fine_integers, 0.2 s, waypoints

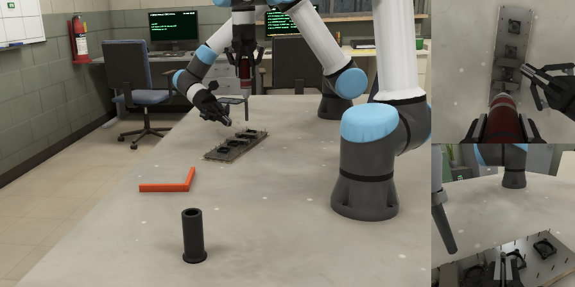R 456 -24 87, -68 61 -40, 67 74 0, 2. L 386 -46 251, 0 -1 -100, 98 -17 0, 36. Camera 209 1367 463, 19 -93 -31, -98 -18 -5
45606,-2416,8702,-7169,-18829,-4755,196,38601,-4589,25146,24054,20166,-113,3603

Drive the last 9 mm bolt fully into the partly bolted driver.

47338,-3817,9678,-7014,-17713,-5233,148,42501,-4380,28046,24054,20163,-116,2668
